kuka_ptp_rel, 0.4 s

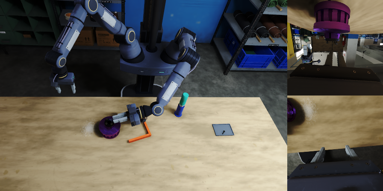R joints 34 27 -1 80 -18 62 -28, 435 -518 152, 0 0 -100, 0 -100 0, 68. L joints -16 80 6 60 89 45 40, 607 -245 130, 19 -97 -16, 98 19 5, 14. Torso joints 480. Base. Camera 1146 -197 987, -63 10 -77, 5 100 8

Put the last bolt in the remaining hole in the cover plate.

R: PTP_REL {A1 0.02, A2 0.04, A3 0.00, A4 -0.06, A5 0.01, A6 0.03, A7 -0.02}
L: PTP_REL {A1 1.40, A2 -11.57, A3 -2.72, A4 9.20, A5 -5.02, A6 0.52, A7 -0.63}
L: GRIP(34.8)
